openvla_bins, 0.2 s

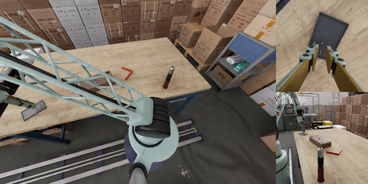R -786 97 674, 9 44 89, -87 -41 29, 22. Base. Camera 668, 0 -57 -82

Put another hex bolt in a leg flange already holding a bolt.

129 130 132 130 116 109 32 128 128 128
